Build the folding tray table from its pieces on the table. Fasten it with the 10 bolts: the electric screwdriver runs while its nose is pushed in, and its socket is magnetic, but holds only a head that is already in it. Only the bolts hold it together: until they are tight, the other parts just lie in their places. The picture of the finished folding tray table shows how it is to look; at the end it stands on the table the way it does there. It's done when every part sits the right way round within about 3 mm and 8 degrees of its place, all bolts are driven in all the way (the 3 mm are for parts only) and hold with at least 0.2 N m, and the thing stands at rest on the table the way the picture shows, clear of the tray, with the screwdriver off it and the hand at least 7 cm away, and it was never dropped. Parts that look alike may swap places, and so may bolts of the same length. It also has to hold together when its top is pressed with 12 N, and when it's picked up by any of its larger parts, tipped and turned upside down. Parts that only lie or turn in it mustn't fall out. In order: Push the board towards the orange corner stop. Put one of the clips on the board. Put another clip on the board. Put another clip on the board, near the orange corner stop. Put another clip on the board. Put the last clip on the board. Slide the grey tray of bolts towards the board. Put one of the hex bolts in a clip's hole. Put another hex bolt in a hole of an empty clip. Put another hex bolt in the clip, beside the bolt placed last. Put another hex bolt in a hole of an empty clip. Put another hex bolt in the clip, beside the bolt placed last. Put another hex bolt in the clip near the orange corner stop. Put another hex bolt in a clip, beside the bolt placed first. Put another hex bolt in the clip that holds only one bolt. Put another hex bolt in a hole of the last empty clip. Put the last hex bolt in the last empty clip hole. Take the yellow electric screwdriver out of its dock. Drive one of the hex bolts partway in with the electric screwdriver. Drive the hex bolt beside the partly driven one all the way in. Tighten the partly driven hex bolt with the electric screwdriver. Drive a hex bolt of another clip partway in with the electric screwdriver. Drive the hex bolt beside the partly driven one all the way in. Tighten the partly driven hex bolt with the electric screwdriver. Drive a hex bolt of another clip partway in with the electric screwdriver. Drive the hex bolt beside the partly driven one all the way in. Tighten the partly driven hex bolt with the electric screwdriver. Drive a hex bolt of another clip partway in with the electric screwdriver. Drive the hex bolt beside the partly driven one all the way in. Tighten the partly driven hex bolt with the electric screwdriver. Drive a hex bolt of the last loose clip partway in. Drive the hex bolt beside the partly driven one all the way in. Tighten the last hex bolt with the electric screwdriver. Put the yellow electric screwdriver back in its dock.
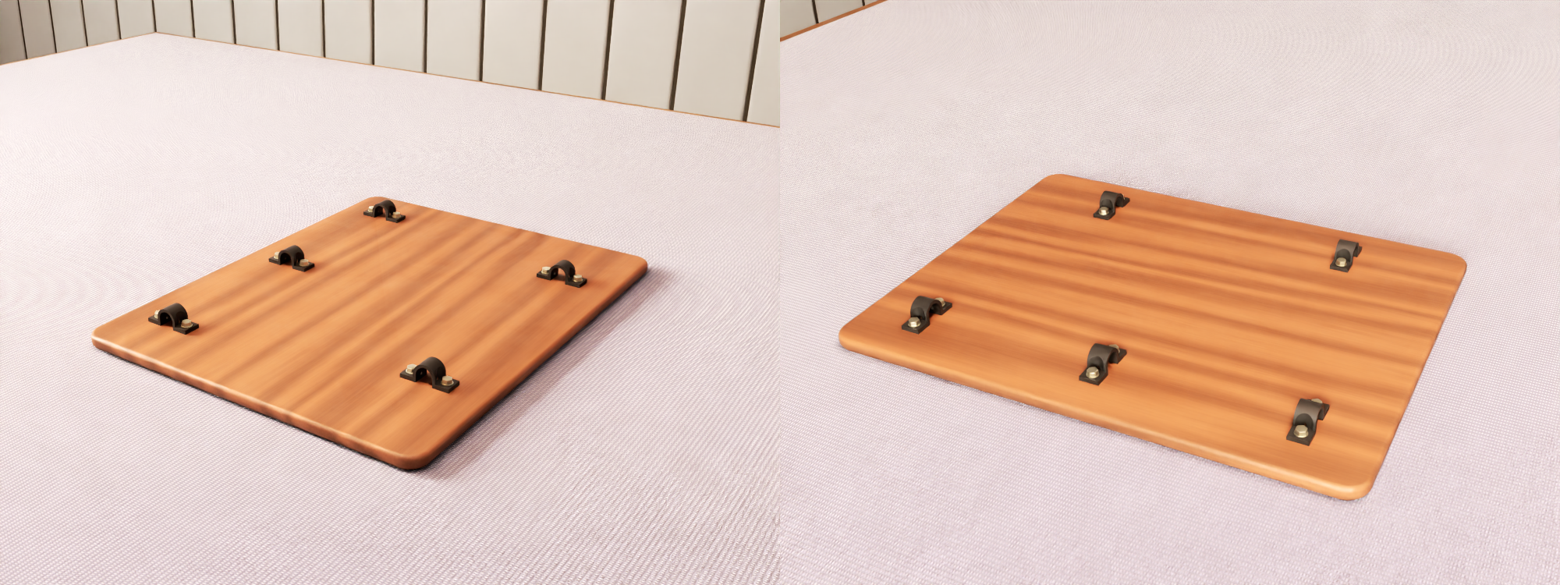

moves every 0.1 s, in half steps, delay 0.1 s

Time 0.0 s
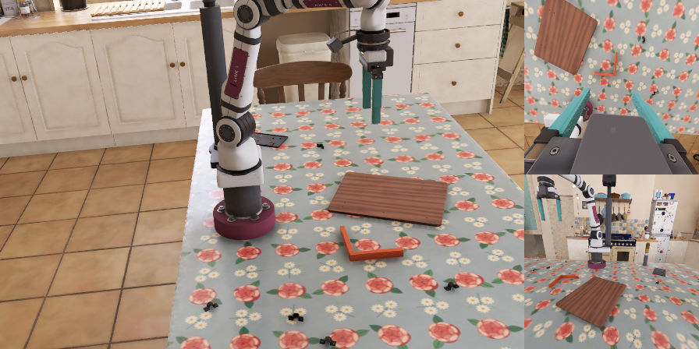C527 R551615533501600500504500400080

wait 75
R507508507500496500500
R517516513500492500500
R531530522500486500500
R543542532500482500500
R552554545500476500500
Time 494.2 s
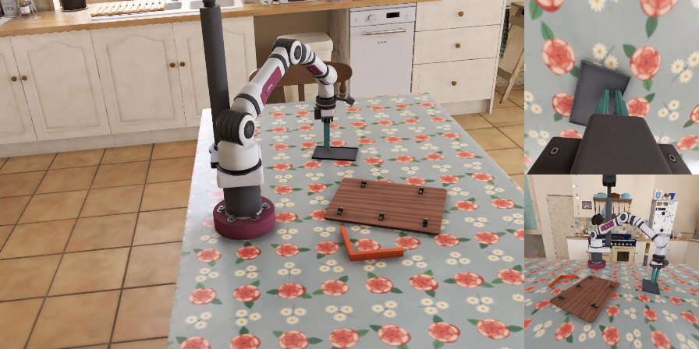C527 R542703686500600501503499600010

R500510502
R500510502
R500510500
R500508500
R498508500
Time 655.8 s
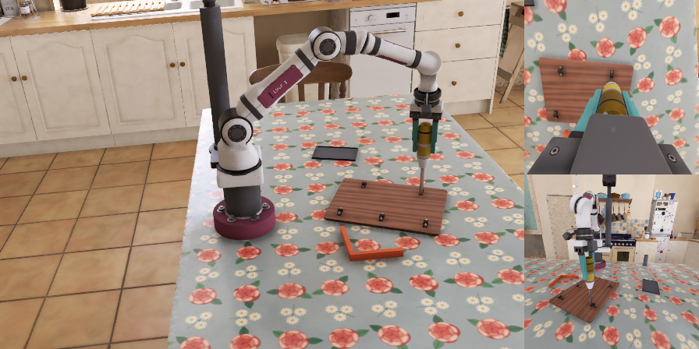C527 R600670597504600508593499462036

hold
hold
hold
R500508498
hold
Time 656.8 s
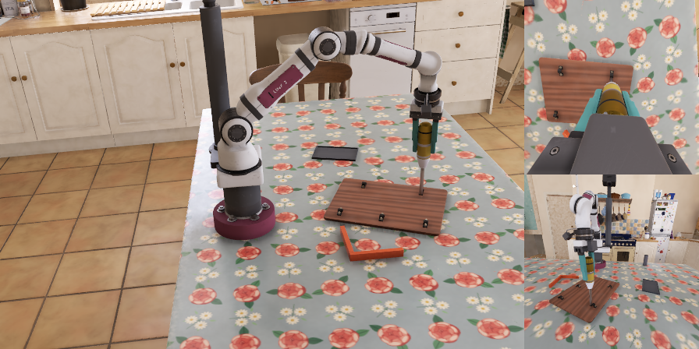C527 R600670597504600508593499462036

hold
R500508500
hold
hold
hold
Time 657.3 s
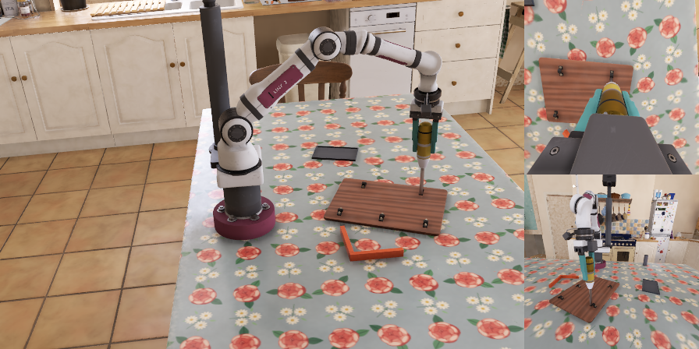C527 R601670597504600508593499462036

hold
hold
hold
hold
hold
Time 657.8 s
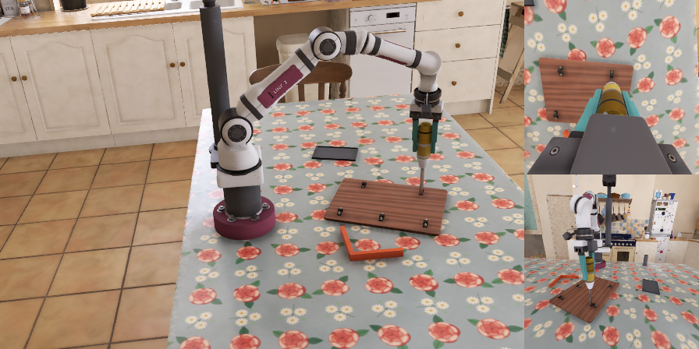C527 R601670597504600508593499462036

hold
hold
hold
R496506499
R488500502497500496500
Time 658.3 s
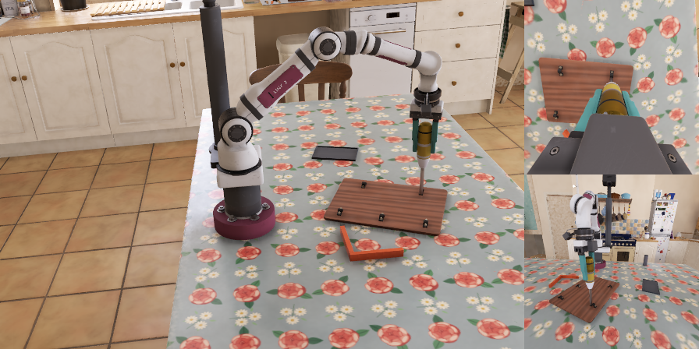C527 R601670597504600508593499462036

R477494507495500495500
R469498510492498491500
R464504512491498487500
R462506514491500486500
R462508514491500487500
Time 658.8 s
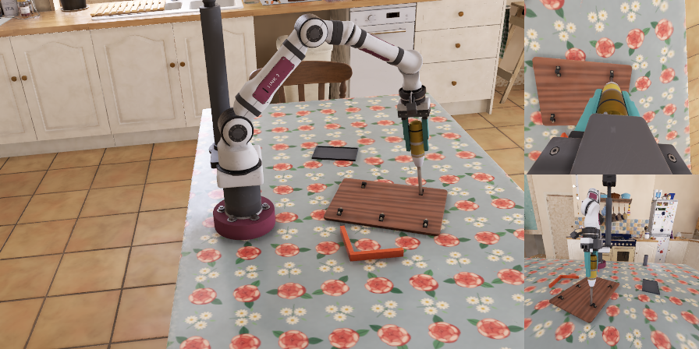C527 R596669599518598502592484463036

R464510513491500487500
R467510511491500487500
R473510508494500489500
R478510504496500489500
R486506503496500493500
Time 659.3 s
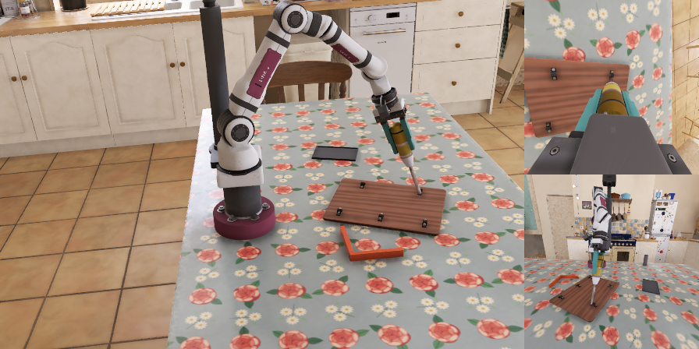C527 R588671602538592494586463465036

R494502501499502496500
R498496500
R500490498
R502488500
R506488501500500500500
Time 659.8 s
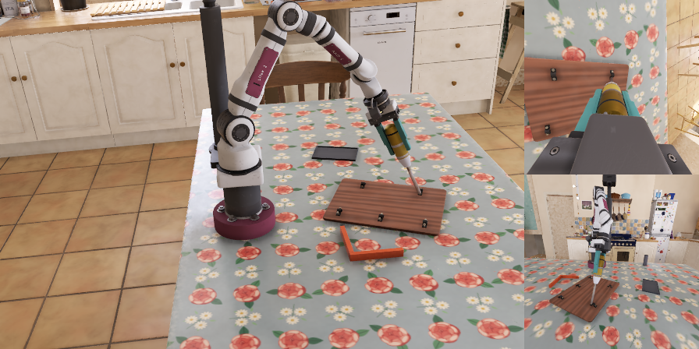C527 R586671602542591492584458466036

R512486500501500504500
R520482496502502512500
R528482498506502519500
R536482499509500525500
R541486502512500528500
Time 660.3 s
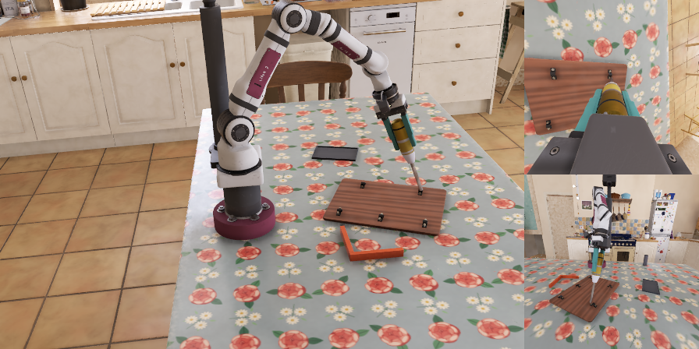C527 R591667602531595494588469464036

R542488504514500530500
R539492502514498528500
R535494501513498522500
R526496499509500514500
R516496499506500509500
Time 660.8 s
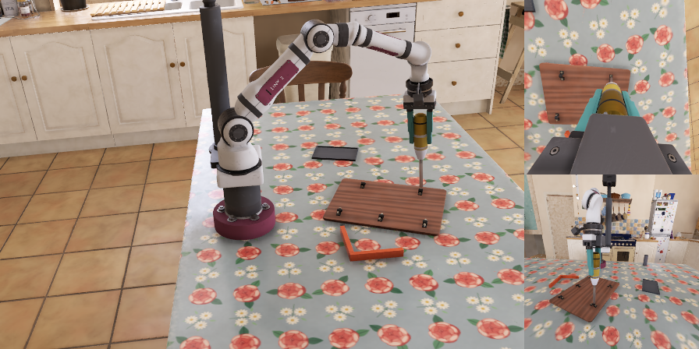C527 R600665602508600504593494463036

R508498498
R504498499
hold
hold
hold
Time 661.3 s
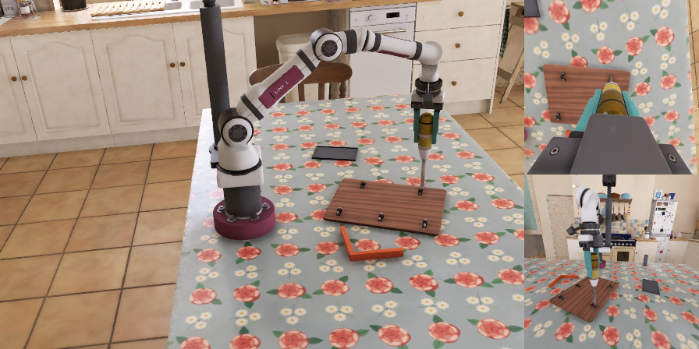C527 R602665602504600507593499463036

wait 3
R500498500
hold
R498500502
R499502504
R499506504
R498512502
R500512500
R500510500
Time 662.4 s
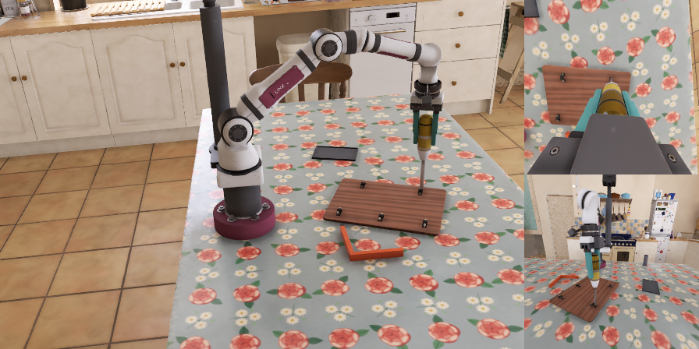C527 R602667603504600507593499463036

R500510500
hold
R500506500
hold
R500506500
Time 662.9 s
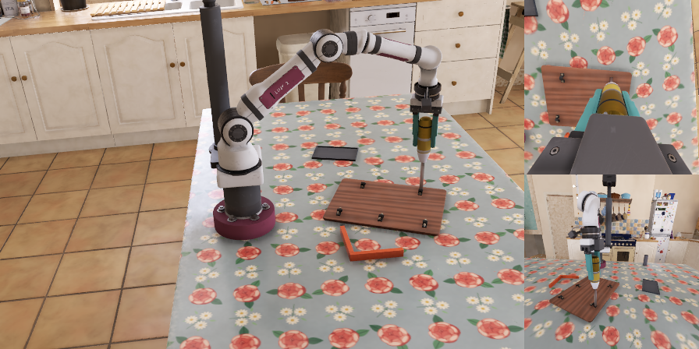C527 R602668603503600507593499463036

R500508500
hold
hold
R500506500
R500508500
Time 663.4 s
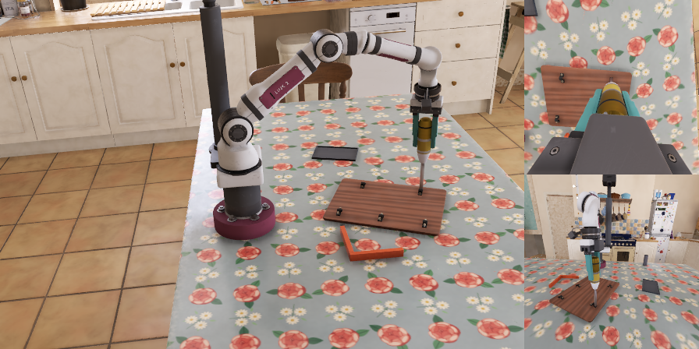C527 R602669603504600507593499463036

hold
hold
hold
R500508500
hold
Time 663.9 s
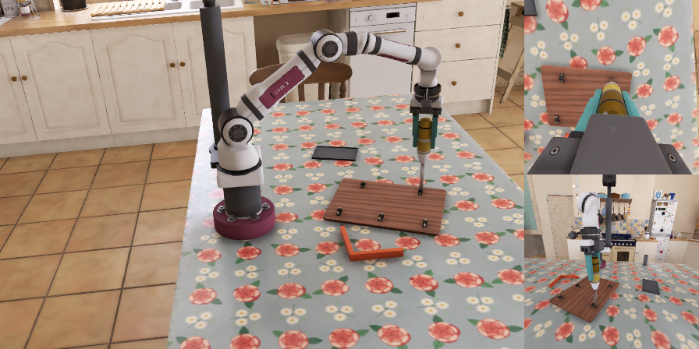C527 R602669603504600507593499463036

hold
hold
hold
R502508500
hold
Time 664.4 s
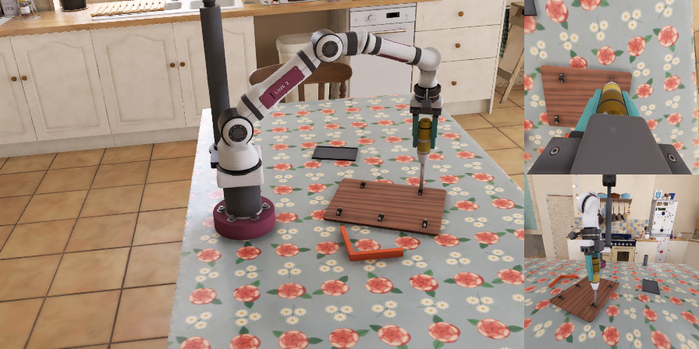C527 R602669603504600507593499463036

hold
R500508500
hold
R500508500500500500500
hold
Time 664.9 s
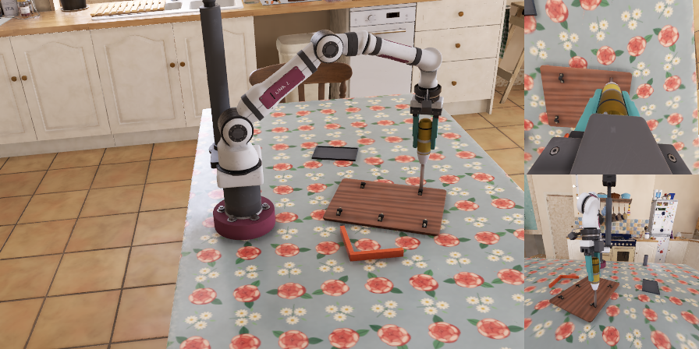C527 R602669603503600507593499463036

hold
hold
hold
R500508500
hold
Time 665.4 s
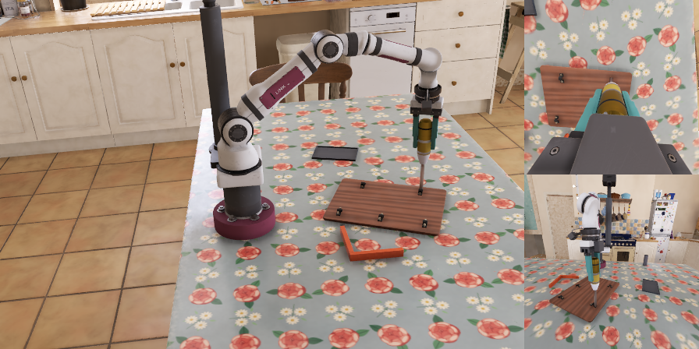C527 R602669603503600507593499463036

hold
hold
hold
R500508500
hold
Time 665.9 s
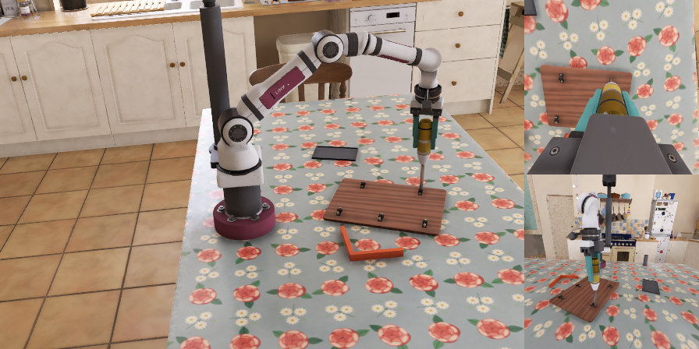C527 R602670603503600507593500463036

hold
hold
R500510500
hold
R500508500
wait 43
R492504502500500498500
R480496504497500495500
R471496508494500491500
R466504511494498489500
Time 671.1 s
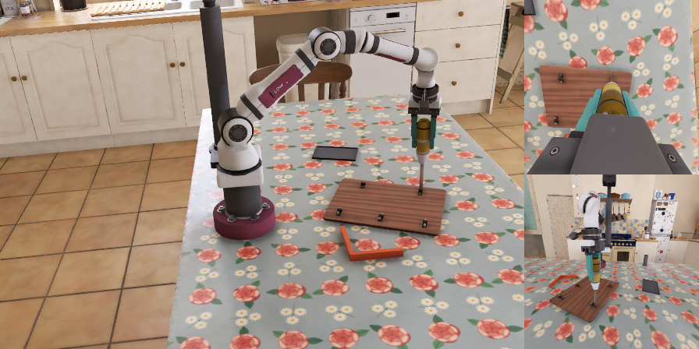C527 R601669603507600506593496463036

R462508512491498487500
R462508512491500486500
R464510512491500486500
R467510509491500487500
R471510508494500489500
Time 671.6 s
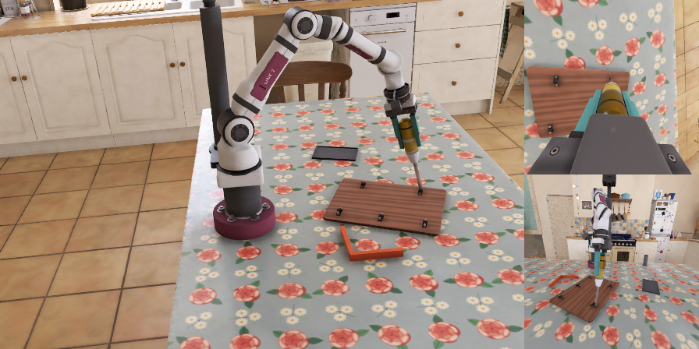C527 R593670606530595497589471464036

R475510507494500491500
R481506506496500493500
R489504504497502495500
R495498503498502498500
R498492502500502500500
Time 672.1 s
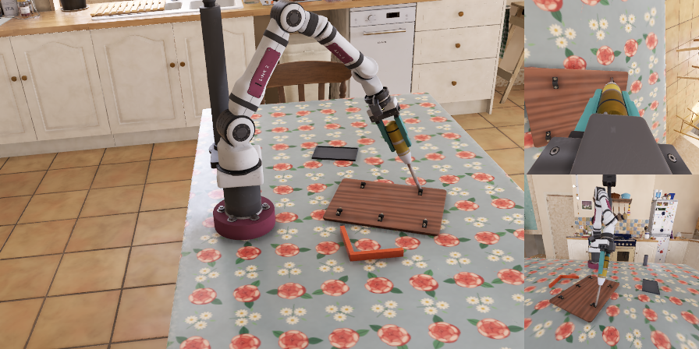C527 R588671608542590493584458466036

R502490500
R504488499
R507488494501500504500
R510484488502500508500
R517484482505502515500
